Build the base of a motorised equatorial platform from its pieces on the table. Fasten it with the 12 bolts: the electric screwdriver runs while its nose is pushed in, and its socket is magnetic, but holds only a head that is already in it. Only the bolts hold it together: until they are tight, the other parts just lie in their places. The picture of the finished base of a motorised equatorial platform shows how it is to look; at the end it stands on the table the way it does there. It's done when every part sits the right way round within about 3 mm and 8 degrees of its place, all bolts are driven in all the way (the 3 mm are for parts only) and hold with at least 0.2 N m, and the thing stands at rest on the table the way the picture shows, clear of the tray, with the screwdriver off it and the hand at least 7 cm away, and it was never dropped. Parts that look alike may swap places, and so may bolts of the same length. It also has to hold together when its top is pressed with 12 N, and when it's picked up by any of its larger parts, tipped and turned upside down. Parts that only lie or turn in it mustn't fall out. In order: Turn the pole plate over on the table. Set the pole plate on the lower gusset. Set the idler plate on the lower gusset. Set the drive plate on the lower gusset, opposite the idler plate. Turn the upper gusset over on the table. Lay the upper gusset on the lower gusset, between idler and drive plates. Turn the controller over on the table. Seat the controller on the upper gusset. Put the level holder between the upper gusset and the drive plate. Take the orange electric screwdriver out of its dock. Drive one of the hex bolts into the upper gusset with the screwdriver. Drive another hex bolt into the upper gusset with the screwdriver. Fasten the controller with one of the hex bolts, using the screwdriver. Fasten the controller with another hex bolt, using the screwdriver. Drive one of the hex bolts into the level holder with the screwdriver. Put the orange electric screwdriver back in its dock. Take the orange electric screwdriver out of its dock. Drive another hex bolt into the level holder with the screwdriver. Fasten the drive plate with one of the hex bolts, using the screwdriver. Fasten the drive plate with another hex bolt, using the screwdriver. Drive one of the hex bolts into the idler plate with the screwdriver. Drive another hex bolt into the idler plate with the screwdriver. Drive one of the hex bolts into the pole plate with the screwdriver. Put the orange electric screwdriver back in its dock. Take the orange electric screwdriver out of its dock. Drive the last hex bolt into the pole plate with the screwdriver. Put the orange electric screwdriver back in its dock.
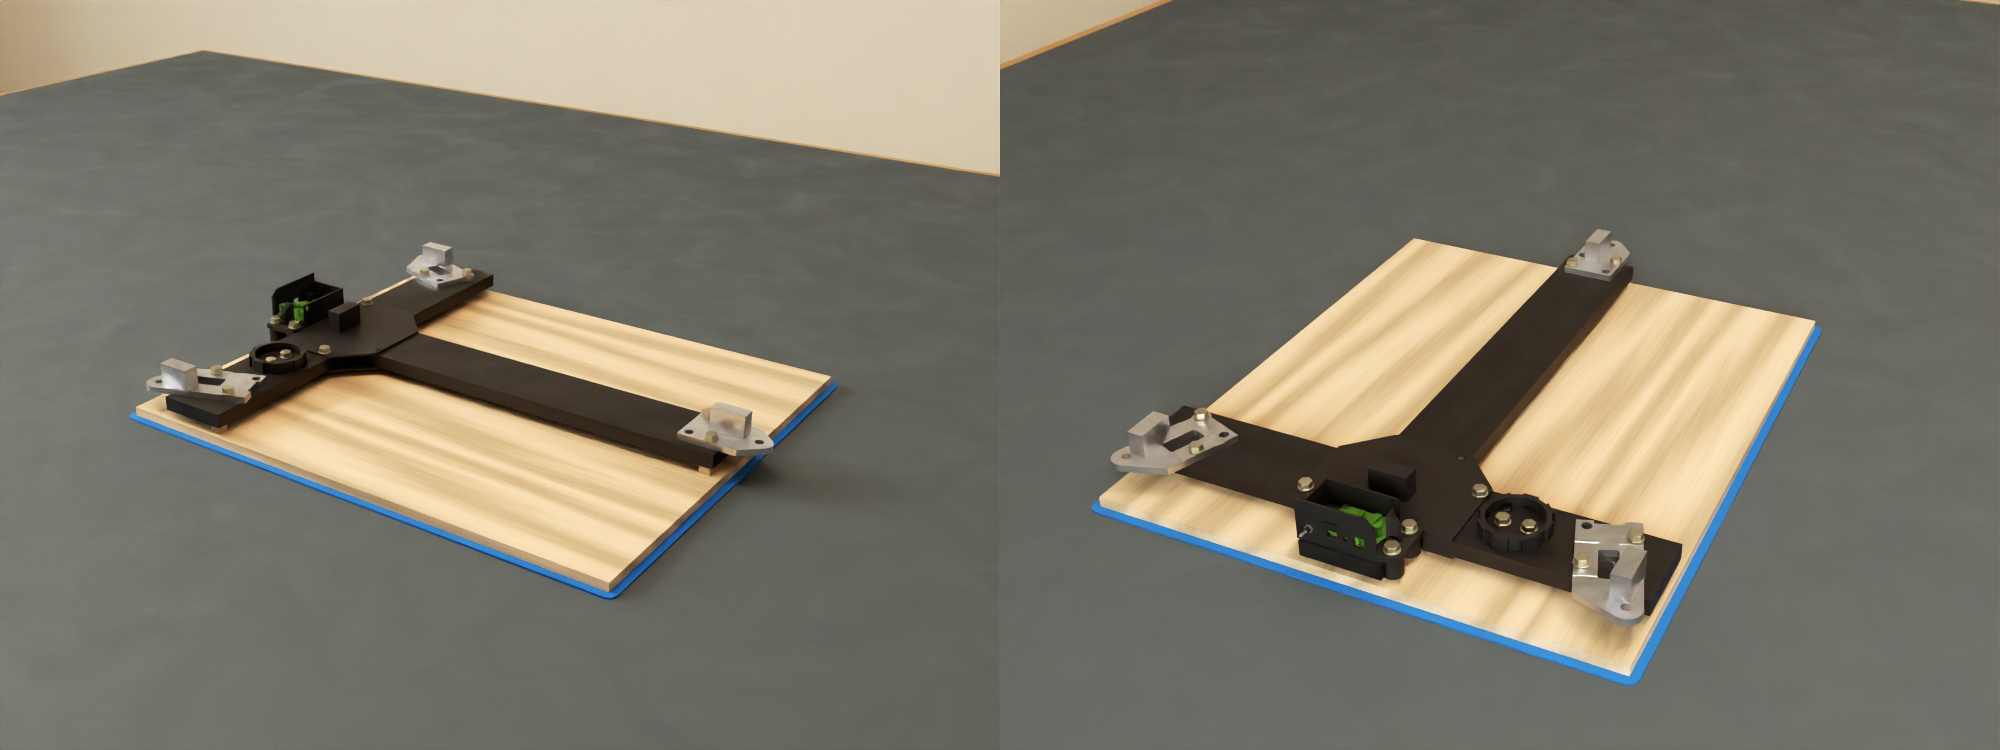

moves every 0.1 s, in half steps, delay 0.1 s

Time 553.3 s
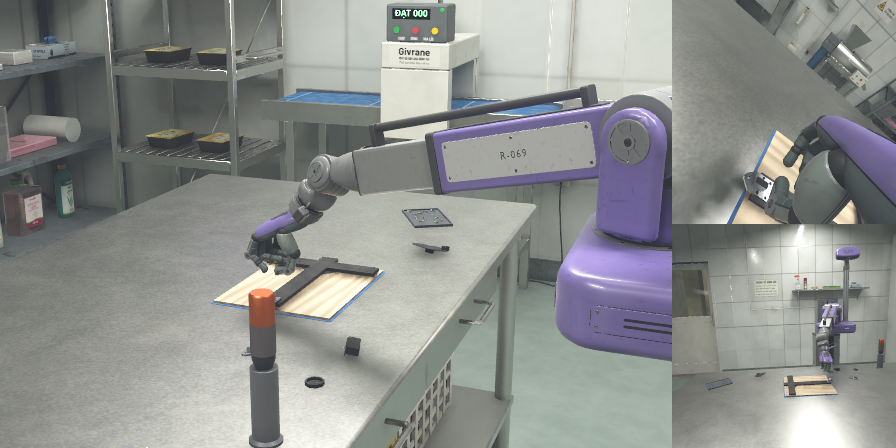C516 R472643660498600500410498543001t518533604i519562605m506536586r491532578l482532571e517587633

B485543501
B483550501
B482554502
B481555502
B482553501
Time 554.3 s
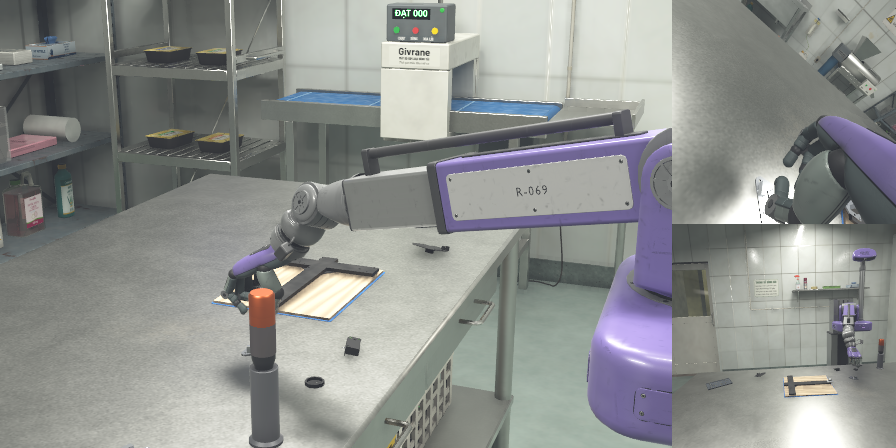C516 R467642607498600500409498542001t518533604i519562605m506536586r491532578l482532571e512587582

hold
hold
hold
hold
hold
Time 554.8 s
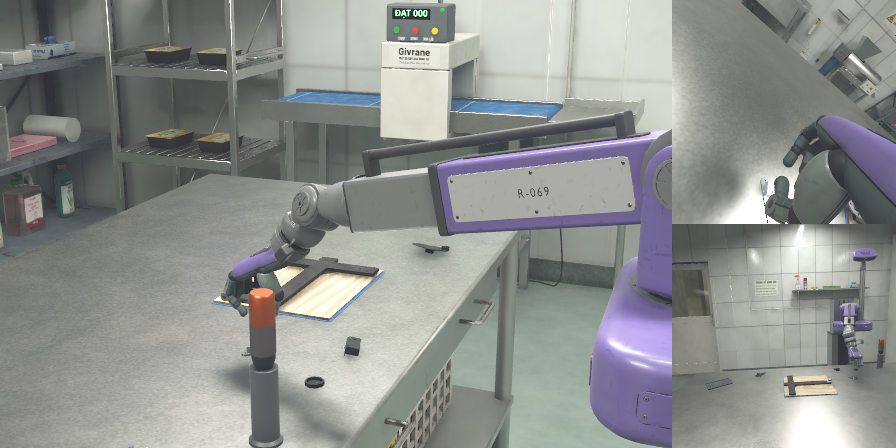C516 R467642607498600499409498542001t518533604i519562605m506536586r491532578l482532571e512587581

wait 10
R502496499t499498500i499502500
R500480500
R500460500500502500500
R492440488500504500500
R482428471500508500500
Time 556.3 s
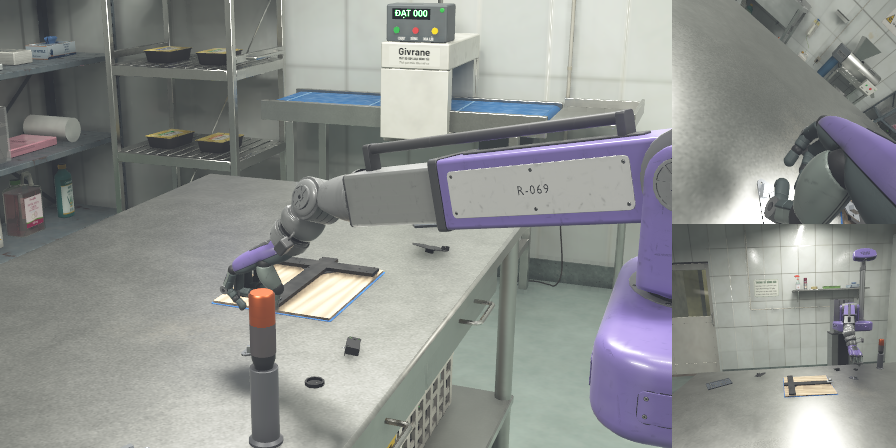C516 R467638607498600500410498543003t517532604i518564605m506536586r491532578l482532571e512583581

R466436447500510500500
R453454425500510500500
R446476410499510498500
R446490406499510498500
R452496403500510500500
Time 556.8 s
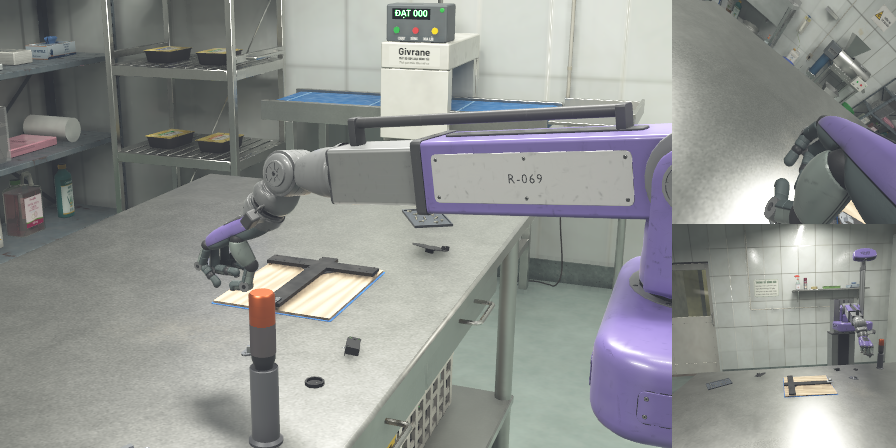C516 R457625591499600500414499551003t517532604i518564605m506536586r491532578l482532571e504572566

R462498401500510500500
R473498397500510500500
R484496397500510500500
R497496395500510500500
R503500394499510498500
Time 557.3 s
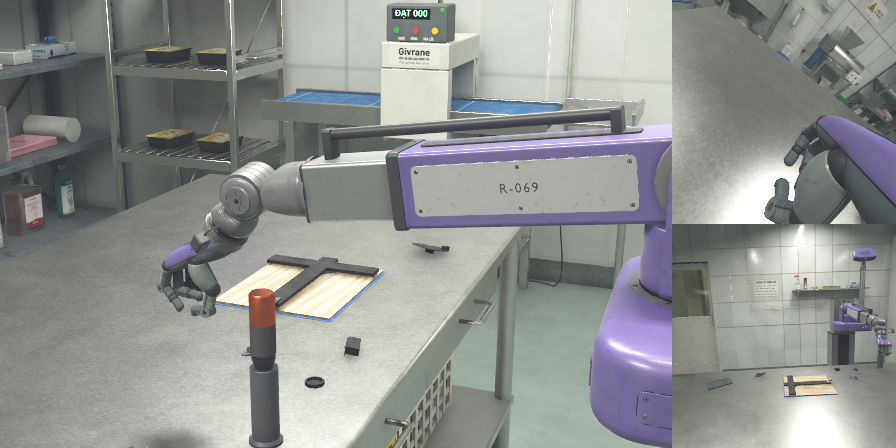C516 R448624564499600501419499559003t517532604i518564605m506536586r491532578l482532571e495571540

R507506393497510499500
R508514396497510499500
R510530404499510498500
R510550413499510498500
R507568441500510500500
